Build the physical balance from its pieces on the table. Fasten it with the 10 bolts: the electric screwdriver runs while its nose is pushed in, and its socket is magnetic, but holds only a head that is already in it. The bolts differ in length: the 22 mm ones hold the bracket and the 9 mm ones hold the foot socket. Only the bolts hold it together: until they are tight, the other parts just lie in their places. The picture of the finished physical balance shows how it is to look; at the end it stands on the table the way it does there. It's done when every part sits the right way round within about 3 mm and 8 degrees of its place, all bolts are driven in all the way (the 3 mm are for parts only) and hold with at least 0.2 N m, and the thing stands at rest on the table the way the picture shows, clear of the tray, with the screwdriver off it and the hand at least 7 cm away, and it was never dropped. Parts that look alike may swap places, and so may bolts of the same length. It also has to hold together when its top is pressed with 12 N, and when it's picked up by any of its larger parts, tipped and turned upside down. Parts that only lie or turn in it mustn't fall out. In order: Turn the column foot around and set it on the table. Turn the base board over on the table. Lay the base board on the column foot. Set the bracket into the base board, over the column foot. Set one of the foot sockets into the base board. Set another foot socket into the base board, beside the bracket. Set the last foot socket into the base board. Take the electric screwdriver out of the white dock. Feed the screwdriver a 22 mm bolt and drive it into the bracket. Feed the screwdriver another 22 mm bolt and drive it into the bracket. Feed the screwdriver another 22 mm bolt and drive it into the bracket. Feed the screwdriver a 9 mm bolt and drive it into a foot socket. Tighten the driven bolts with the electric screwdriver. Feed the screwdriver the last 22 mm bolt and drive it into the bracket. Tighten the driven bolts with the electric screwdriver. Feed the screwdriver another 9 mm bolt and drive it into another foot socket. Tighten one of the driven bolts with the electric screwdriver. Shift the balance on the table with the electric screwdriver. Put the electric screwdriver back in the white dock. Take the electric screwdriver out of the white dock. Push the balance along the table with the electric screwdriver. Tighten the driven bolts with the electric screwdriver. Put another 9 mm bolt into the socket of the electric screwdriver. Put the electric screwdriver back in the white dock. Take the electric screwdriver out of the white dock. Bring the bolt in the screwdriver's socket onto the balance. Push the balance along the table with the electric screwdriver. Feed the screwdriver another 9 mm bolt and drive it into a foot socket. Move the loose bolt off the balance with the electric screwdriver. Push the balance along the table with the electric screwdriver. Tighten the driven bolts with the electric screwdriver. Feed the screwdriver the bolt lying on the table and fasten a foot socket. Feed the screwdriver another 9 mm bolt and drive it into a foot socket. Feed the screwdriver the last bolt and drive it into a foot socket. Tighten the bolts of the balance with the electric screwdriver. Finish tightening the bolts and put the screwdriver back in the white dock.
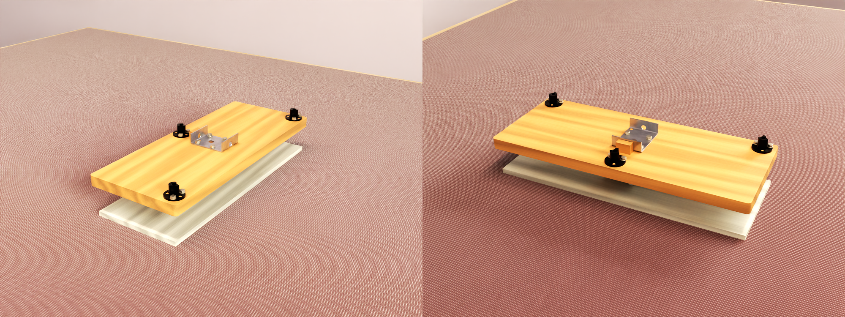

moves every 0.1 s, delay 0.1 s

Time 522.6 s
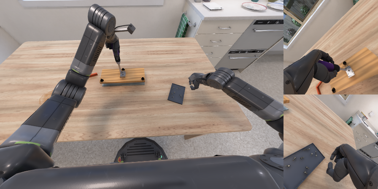C557 R581627345499600500506500600001t517535606i518559608m506544574r490540566l479539559e629581258 L464590373492599492508493401022t520472623i524434626m505436625r490457556l478458551e428585303 E497553

hold
hold
hold
hold
Lt497478493
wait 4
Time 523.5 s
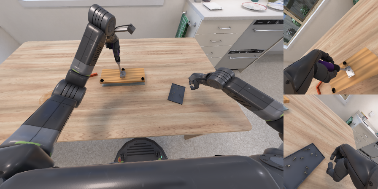C557 R581627345499600500506500600001t517535606i518559608m506544574r490540566l479539559e629581258 L464590373492599492508493401022t520472624i524434626m505436625r490457556l478458551e428585303 E497553

hold
hold
Lt498478493
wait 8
L498500498499500498500
L495500498499500496500e492500498
L491500498499500493500e485499496
L487500497499500490500
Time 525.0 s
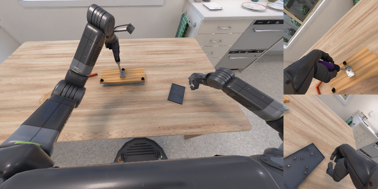C557 R581627345499600500506500600001t517535606i518559608m506544574r490540566l479539559e629581258 L464590373494600492508493401022t520472624i524434626m505436625r490457556l478458551e427585303 E497553

L485500497500501489500e482505492
L484501498500501488500
L484502498500500488500
L485503498499500488500
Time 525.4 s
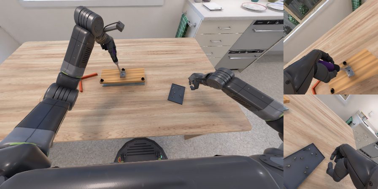C557 R581627345499600500506500600001t517535606i518559608m506544574r490540566l479539559e629581258 L458591373509599493506493400022t520472624i524434626m505436625r490457556l478458551e419588299 E497553

L485504498499500488500
L484504498500500488500
L485505498500501488500
L485504498500501489500
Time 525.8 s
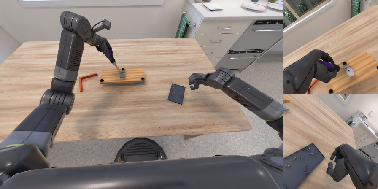C557 R581627345499600500506500600001t517535606i518559608m506544574r490540566l479539559e629581258 L453592373522597494506492400022t520472624i524434626m505436625r490457556l478458551e416591296 E497553

L488502499499500491500
L492499499499500494500
L496493498
L498486498
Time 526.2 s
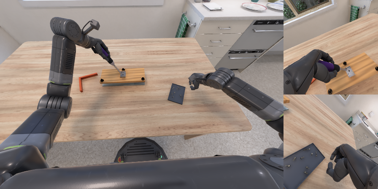C557 R581627345499600500506500600001t517535606i518559608m506544574r490540566l479539559e630581258 L449593373533594494505492400022t520472624i524434626m505436625r490457556l478458551e413594293 E497553

L498481499
L498481500
L499486500
hold
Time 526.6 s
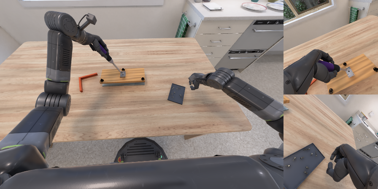C557 R581627345499600500506500600001t517535606i518559608m506544574r490540566l479539559e629581258 L449587373533594493504491400022t520472624i524435626m505436625r490457556l478458551e413590295 E497553

L499496499
hold
hold
hold
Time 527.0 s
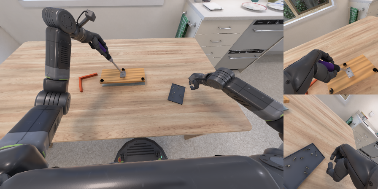C557 R581627345499600500506500600001t517535606i518559608m506544574r490540566l479539559e629581258 L449586373534594493504491400022t520472624i524435626m505436625r490457556l478458551e413590295 E497553

hold
Lt499478492
hold
hold
hold
hold
hold
hold
hold
hold
hold
hold
hold
Lt500478493
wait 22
R498499499501503500500
R497499499501506500500
R496500499501511500500
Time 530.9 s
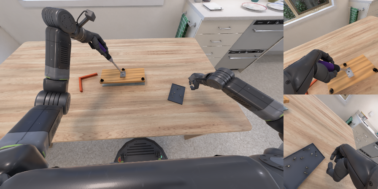C557 R581627345499600501508499600001t517535606i518559608m506544574r490540566l479539559e629582258 L449586373533594493504491400022t520473624i524435626m506436625r490457556l478458551e413590295 E497553

R494501500502517501500
R492502500503523501500
R491502499503526501500
R490502499503529501500
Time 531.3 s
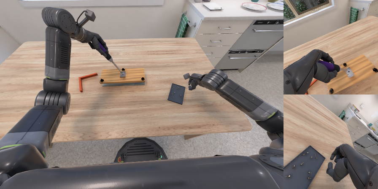C557 R579628345498600504533497594001t517535606i518559608m506544574r490540566l479539559e624590262 L449586373533594493504491400022t520473624i524435626m506436625r490457556l478458551e413590295 E497553

R489503498504530501500
R489503499504531502500
R489503499503531502500
R490503499503530503500
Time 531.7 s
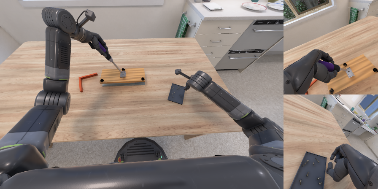C557 R575630345498600509565494576001t517535606i518559608m506544574r490540566l479539559e615599267 L449586373533594493504491400022t520473624i524435626m506436625r490457556l478458551e413590295 E497553

R489504498503529503500e472516519
R491503499503523502500e486499522
R491501501502518502500e505471530
R494500500502515502500e514454532
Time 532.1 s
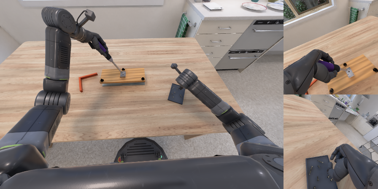C557 R571632345499599514590495543001t517535606i518559608m506544574r490540566l479539559e606601278 L449586373534594493504491400022t520473624i524435626m506436625r490457556l478458551e413590295 E497553

R497500498501516502500e511453530
R497502497501517503500e503461527
R496501498501516503500e498470524
R497500499501512502500e496480516 Lt500477493
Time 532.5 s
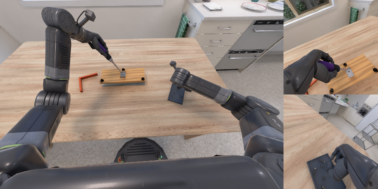C557 R569633345499599517598497521001t517535606i518559608m506544574r490540566l479539559e609585289 L449586373533594493504491400022t520473624i524435626m506436625r490457556l478458551e413590295 E497553

R498499499501508501500
hold
hold
hold
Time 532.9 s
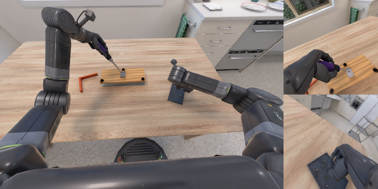C557 R568633345500598518599498511001t517535606i518559608m506544574r490540566l479539559e608583291 L449586373534594493504491400022t520472624i524435626m506436625r490457556l478458551e413590295 E497553

hold
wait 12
Lt501478492
hold
hold
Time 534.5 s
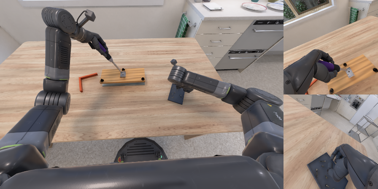C557 R568633345500598518599498512001t517535606i518559608m506544574r490540566l479539559e608583291 L449586373534594493504491400022t521472624i524435626m506436625r490457556l478458551e413590295 E497553

Lt500478493
hold
hold
hold
Li498513496
Lm500510495
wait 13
Lt499478493
R500500500
R499502502
R499505505499499500500e497498504
R498509510
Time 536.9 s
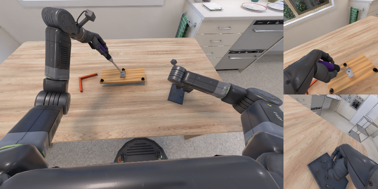C557 R568633346500598518599498512001t517535606i518559608m506544574r490540566l479539559e608583291 L449586373534594493504491400022t521473624i525435626m506436625r490457556l478458551e413590295 E497553

R499511513500499500500
R499512511
R500511508
R500508504
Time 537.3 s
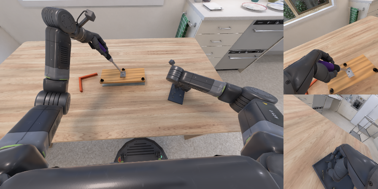C557 R568638350500599517599498513001t517535606i518559608m506544574r490540566l479539559e605584293 L449586373534594493504491400022t521473624i525435626m506436625r490457556l478458551e413590295 E497553

R500505501
R500502499500500501500
hold
hold
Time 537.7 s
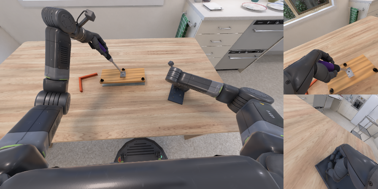C557 R568641351499599517599499513001t517535606i518559608m506544574r490540566l479539559e605585293 L449586373534594493504491400022t521473624i525435626m506436625r490457556l478458551e413590295 E497553

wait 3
R500499499
R500500499
hold
R500501499
R500501499
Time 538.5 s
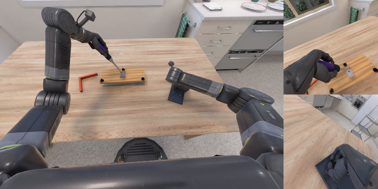C557 R568641351499599517599499513001t517535606i518559608m506544574r490540566l479539559e605585293 L449586373534594493504491400022t521473624i525435626m506436625r490457556l478458551e413590295 E497553

R500501499
R500500499
R500501499
hold
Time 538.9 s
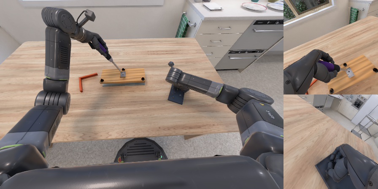C557 R568642351499599517599499513001t517535606i518559608m506544574r490540566l479539559e605586293 L449586373534594493504491400022t521473624i525435626m506436625r490457556l478458551e413590295 E497553

R500499499
hold
Rt500499501
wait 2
Rt500499501
hold
